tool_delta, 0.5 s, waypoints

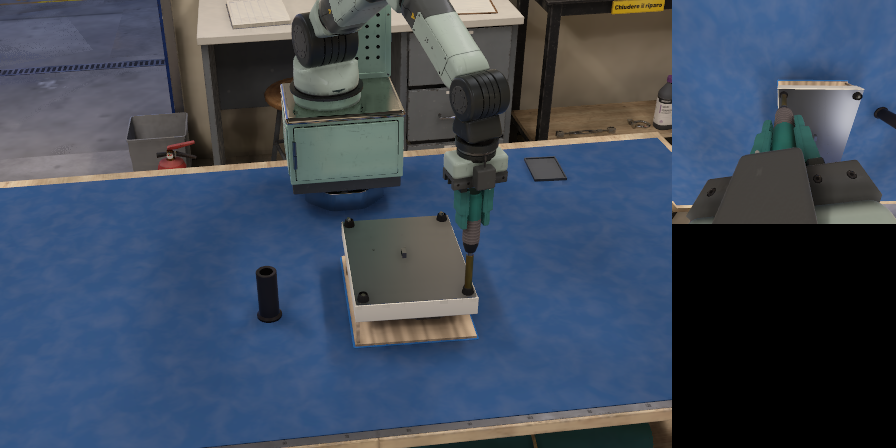R 210 776 1285, 0 100 0, -96 0 -27, 30. Camera 1024, -1 52 85, 100 3 0

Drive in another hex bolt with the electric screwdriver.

R499501507500500500490
